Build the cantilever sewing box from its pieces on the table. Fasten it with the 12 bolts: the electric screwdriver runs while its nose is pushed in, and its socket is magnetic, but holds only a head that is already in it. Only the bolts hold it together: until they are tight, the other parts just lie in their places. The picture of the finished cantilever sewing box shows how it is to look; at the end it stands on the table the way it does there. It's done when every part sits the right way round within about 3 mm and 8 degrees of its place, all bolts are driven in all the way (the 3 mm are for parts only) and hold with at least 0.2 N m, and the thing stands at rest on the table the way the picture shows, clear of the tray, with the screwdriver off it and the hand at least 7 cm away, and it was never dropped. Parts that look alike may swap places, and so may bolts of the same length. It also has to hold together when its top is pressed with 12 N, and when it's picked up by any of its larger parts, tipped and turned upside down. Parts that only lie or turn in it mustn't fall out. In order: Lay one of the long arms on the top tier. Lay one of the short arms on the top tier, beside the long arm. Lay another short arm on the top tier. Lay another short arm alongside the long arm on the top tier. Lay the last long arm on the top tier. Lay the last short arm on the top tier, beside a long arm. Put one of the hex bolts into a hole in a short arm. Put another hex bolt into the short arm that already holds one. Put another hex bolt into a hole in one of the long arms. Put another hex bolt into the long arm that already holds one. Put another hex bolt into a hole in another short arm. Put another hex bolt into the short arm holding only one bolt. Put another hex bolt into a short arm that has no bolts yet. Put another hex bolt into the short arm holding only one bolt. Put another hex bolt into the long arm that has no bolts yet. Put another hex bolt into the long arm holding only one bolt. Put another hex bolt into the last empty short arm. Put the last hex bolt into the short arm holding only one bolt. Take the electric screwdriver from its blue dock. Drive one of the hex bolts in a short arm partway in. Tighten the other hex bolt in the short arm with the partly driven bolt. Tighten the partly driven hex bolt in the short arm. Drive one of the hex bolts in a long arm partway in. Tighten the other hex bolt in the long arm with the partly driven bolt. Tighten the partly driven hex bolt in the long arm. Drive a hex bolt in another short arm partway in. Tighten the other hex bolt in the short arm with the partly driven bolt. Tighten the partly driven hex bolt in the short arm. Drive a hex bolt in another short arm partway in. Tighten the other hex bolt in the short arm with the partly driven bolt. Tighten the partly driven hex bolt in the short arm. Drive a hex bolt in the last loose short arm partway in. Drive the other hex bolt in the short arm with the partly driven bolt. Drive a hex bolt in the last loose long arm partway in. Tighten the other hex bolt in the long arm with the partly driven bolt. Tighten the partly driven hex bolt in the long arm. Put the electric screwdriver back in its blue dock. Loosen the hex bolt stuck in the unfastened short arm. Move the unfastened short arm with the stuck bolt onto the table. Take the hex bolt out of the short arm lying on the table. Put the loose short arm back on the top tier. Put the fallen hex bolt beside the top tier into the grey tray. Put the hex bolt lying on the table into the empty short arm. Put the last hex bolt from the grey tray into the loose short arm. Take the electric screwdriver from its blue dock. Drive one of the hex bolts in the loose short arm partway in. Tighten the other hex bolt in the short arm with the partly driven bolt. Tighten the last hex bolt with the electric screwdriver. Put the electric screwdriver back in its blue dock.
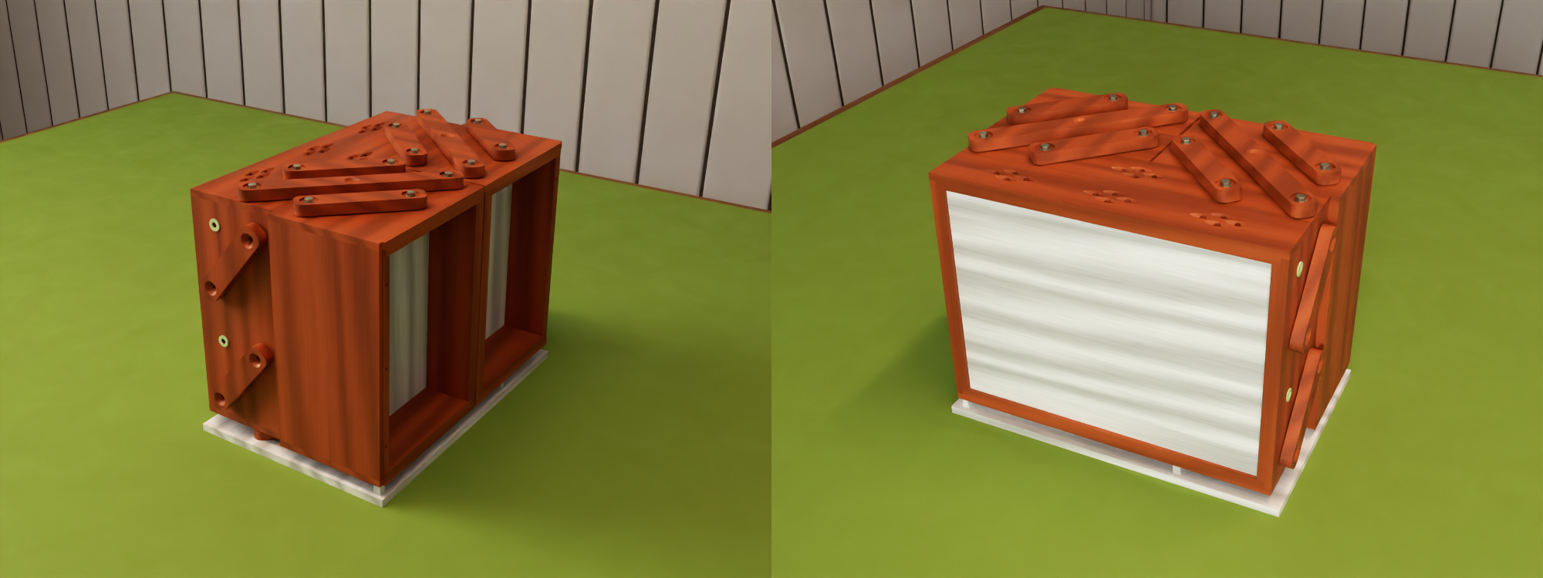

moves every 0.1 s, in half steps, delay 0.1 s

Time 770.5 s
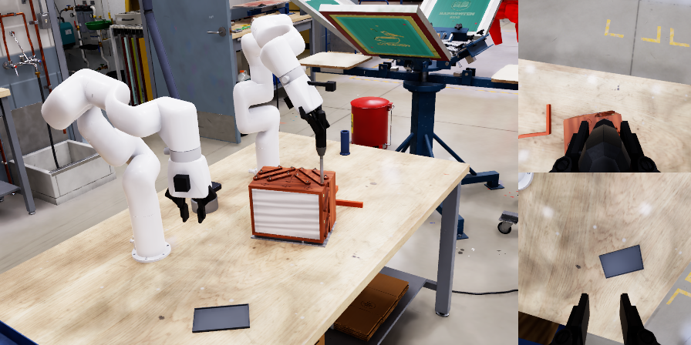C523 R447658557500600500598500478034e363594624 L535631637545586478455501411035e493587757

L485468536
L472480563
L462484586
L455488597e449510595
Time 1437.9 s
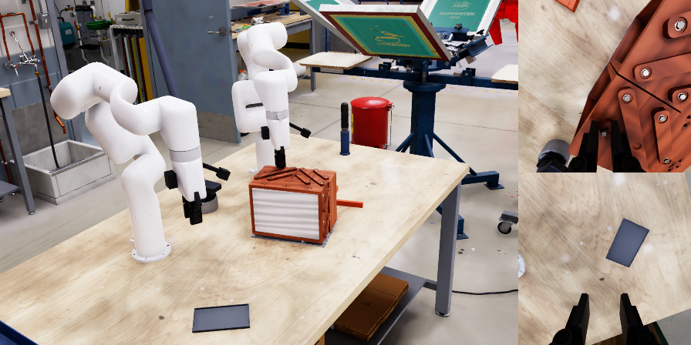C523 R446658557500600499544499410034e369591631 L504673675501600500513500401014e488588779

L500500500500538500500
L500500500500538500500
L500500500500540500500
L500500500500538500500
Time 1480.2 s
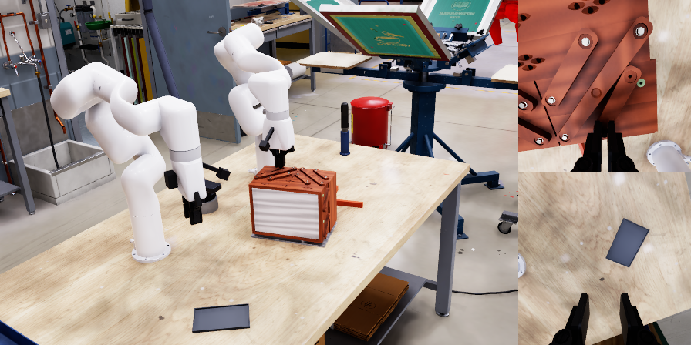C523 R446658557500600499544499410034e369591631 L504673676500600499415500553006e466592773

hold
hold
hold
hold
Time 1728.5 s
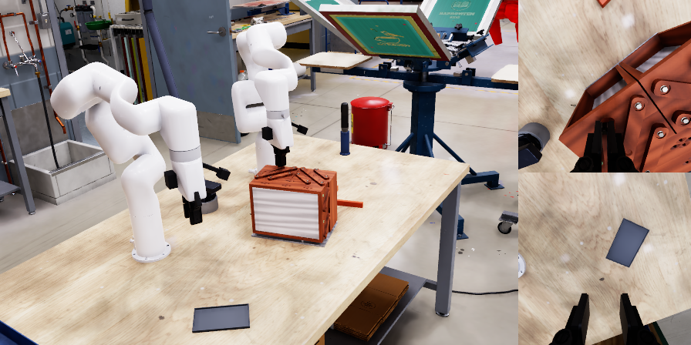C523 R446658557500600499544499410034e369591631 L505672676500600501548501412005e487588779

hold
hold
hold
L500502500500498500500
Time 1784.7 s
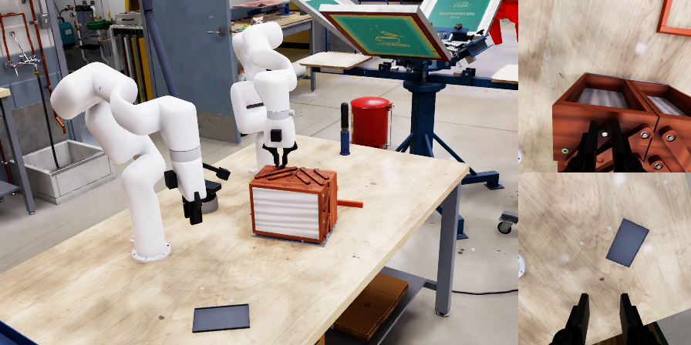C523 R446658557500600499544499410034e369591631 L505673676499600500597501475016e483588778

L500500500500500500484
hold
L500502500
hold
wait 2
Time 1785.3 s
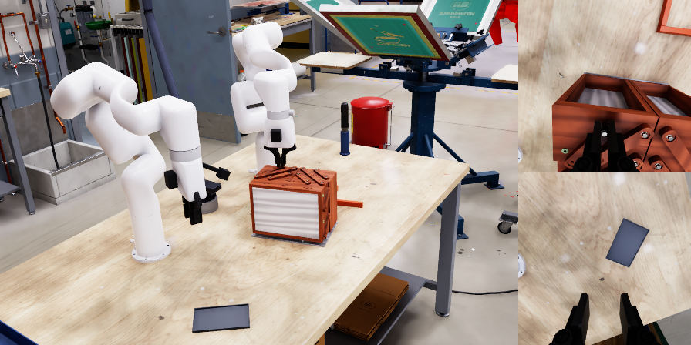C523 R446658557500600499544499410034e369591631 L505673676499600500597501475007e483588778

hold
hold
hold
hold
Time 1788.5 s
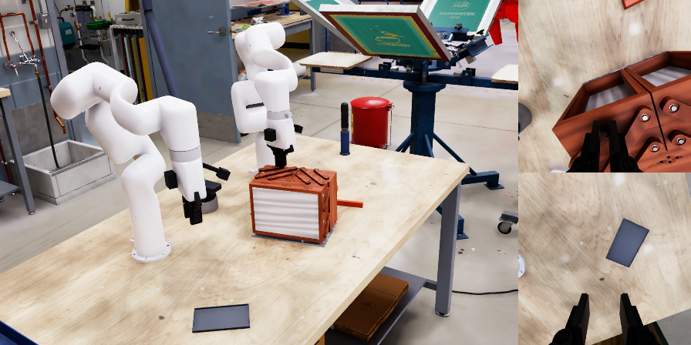C523 R446658557500600499544499410034e369591631 L505673676499600500571501430015e486588779

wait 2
L500496500
L500490500
L498484498500506500500
L492484497500516500500
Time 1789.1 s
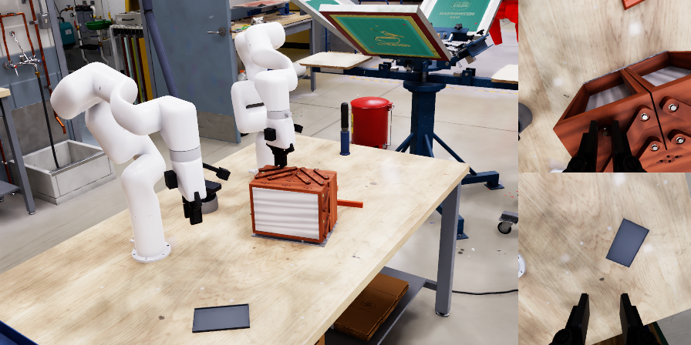C523 R446658557500600499544499410034e369591631 L505672676499600500571501430015e486588779

L486490497500524500500
L484496498500532500500
L484498498500536500509
L482498496500536500500
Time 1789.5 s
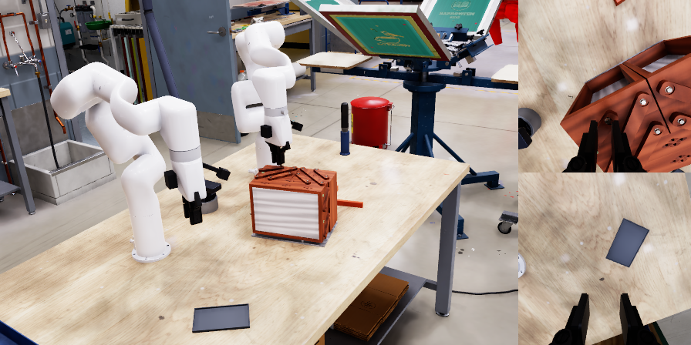C523 R446658557500600499544499410034e369591631 L502670676500600500560501420015e486588780

L482498496502536500500
L482500496502536500500
L482500496500536500500
L482500498500536500500
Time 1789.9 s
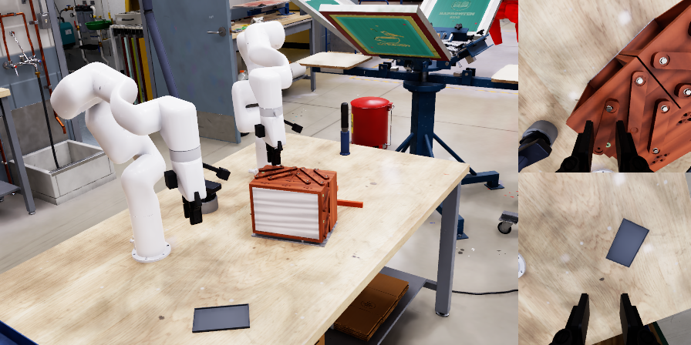C523 R446658557500600499544499410034e369591631 L499670675500600501537501407024e487588779

L482498498500534500500
L484498498500532500500
L488500497500524500500
hold
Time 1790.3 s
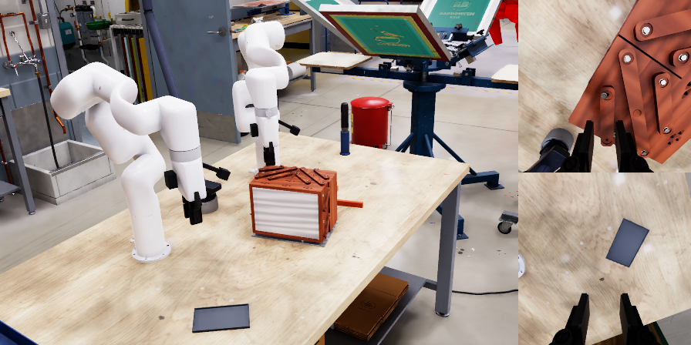C523 R446658557500600499544499410034e369591631 L495669674500600501513501401024e488588779

hold
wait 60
L498500500
L498504498500498500500
L496508496500494500500
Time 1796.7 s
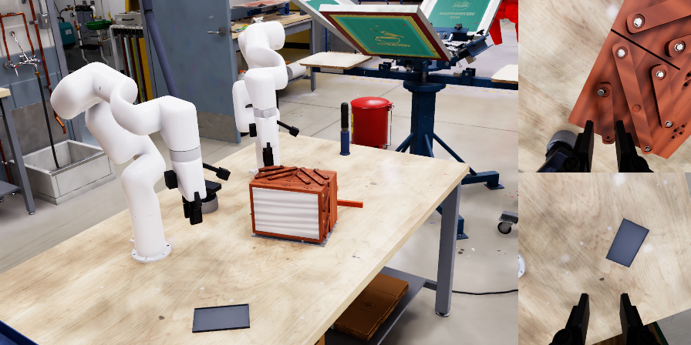C523 R446658557500600499544499410034e369591631 L494670674500600501508501400025e488588779

L496510496500494500500
L496510498500494500500
L496510498500494500500
L496510498500494500500
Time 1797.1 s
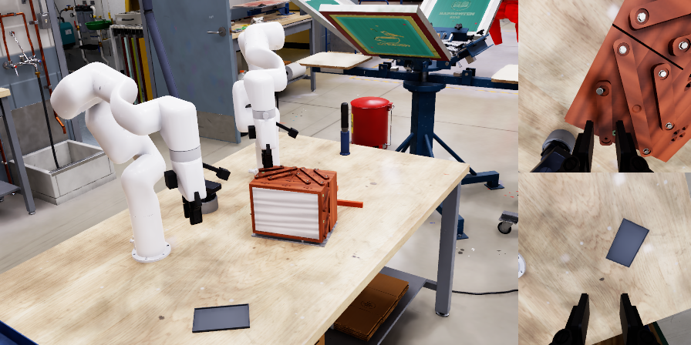C523 R446658557500600499544499410034e369591631 L493671674500600501512501401024e488588778

L498508496
L500510498500498500500
L500510500
L500506500
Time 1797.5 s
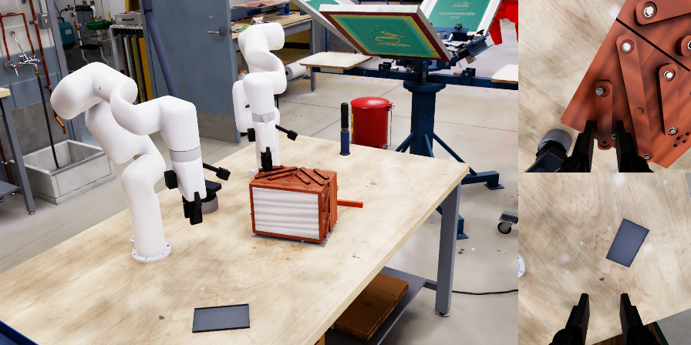C523 R446658557500600499544499410034e369591631 L493673673500600501515501401024e488588777

L500506500
hold
hold
L500500500
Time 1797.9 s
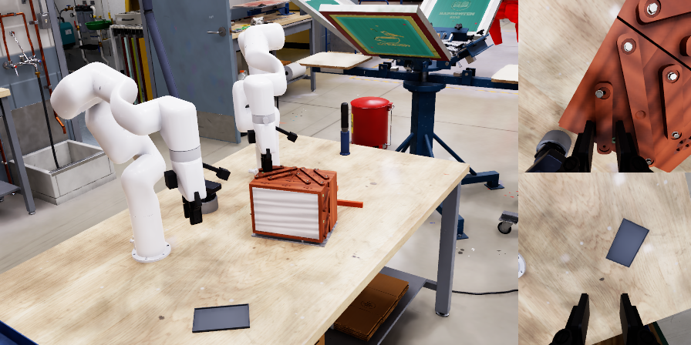C523 R446658557500600499544499410034e369591631 L493675673500600501515501401025e488587777

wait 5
L500500500500500500476
hold
hold
hold
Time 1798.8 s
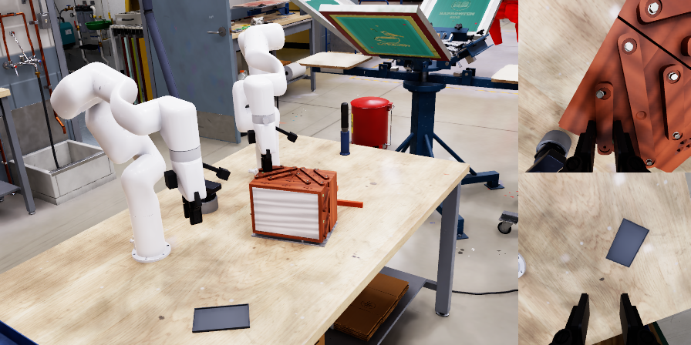C523 R446658557500600499544499410034e369591631 L493675673500600501515501401017e488587777

hold
hold
hold
hold
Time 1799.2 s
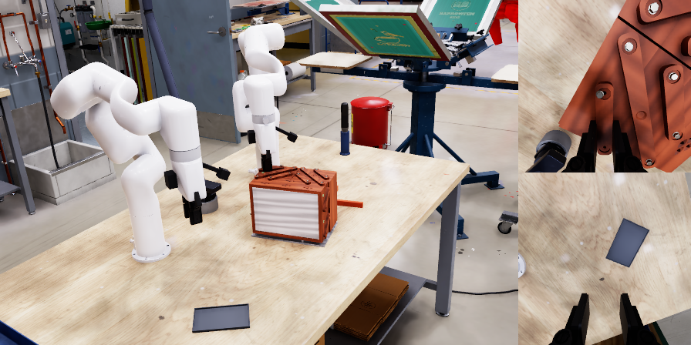C523 R446658557500600499544499410034e369591631 L493675673500600501515501401016e488587777

hold
hold
hold
hold
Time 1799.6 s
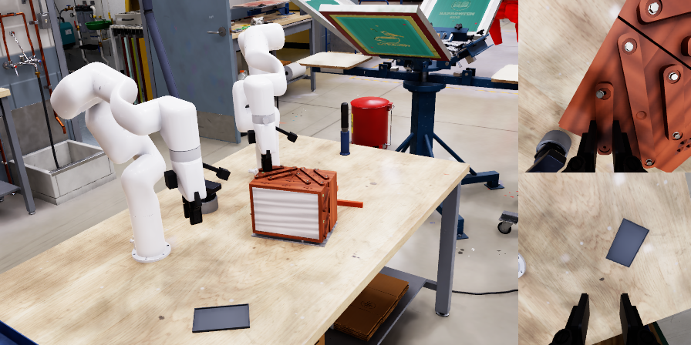C523 R446658557500600499544499410034e369591631 L493675673500600501515501401016e488587777

hold
hold
hold
hold
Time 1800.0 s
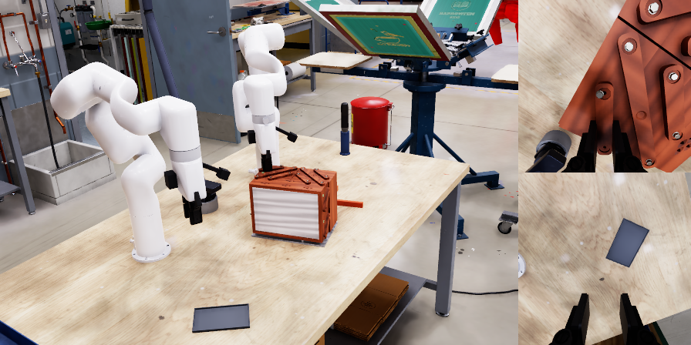C523 R446658557500600499544499410034e369591631 L493675673500600501515501401016e488587777

hold
hold
hold
hold
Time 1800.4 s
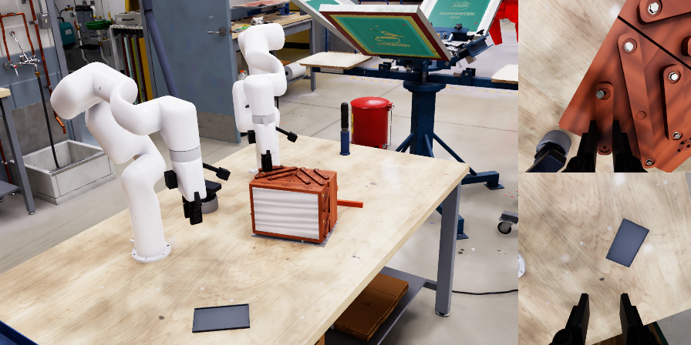C523 R446658557500600499544499410034e369591631 L493675673500600501515501401016e488587777

hold
hold
L500498500500500502500
hold
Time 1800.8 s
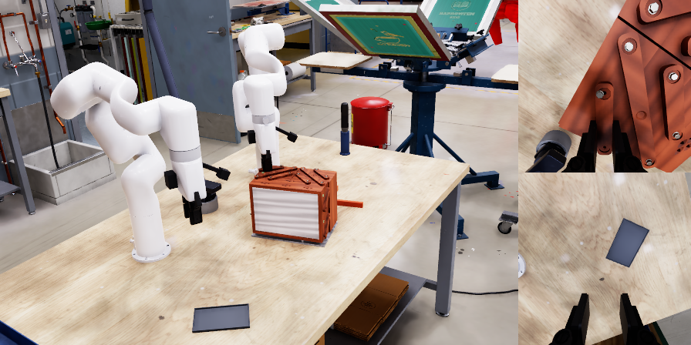C523 R446658557500600499544499410034e369591631 L493675673500600501515501401016e488587777

L500498500498500502500
L500498500498500502500
hold
L500498500500500502500
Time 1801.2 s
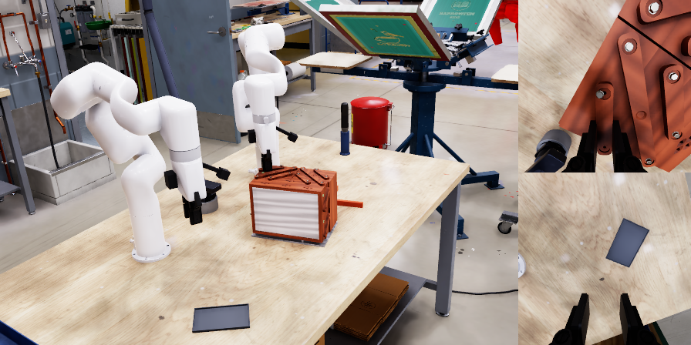C523 R446658557500600499544499410034e369591631 L493675673499600500515500401016e488588777

hold
hold
hold
hold
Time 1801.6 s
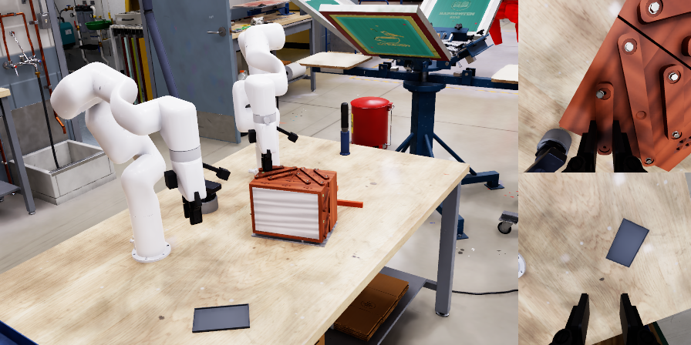C523 R446658557500600499544499410034e369591631 L493674673498600500515501401016e489588777

hold
hold
hold
hold
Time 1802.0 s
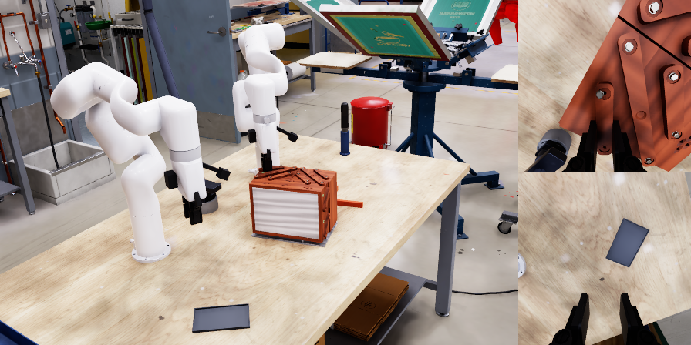C523 R446658557500600499544499410034e369591631 L493674673498600500515501401016e489588777

hold
hold
hold
hold
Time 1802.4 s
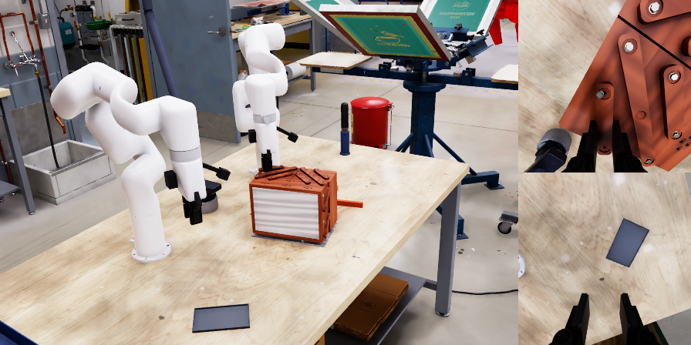C523 R446658557500600499544499410034e369591631 L493674673498600500515501401016e489588777

hold
hold
hold
hold
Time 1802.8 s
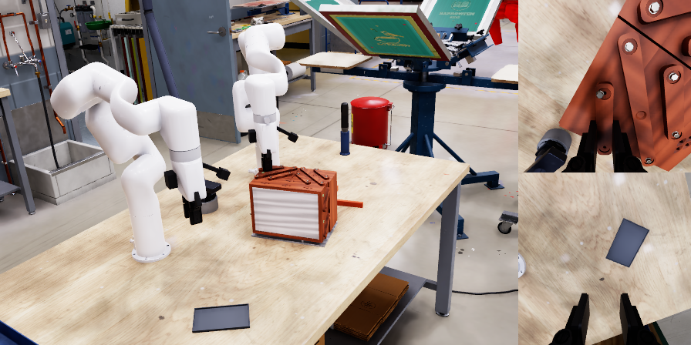C523 R446658557500600499544499410034e369591631 L493674673498600500515501401016e489588777

L500498500500500502500
hold
hold
L500498500500500502500
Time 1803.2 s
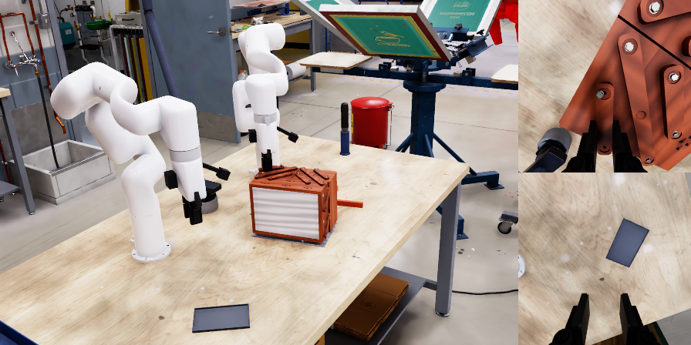C523 R446658557500600499544499410034e369591631 L493674673497600500515501401016e489588777

hold
hold
L500498500500500502500
hold
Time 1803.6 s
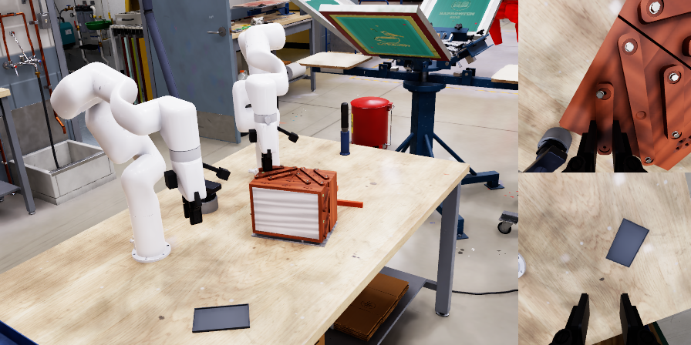C523 R446658557500600499544499410034e369591631 L493674673497600500515501401016e489588777

hold
hold
hold
hold
hold
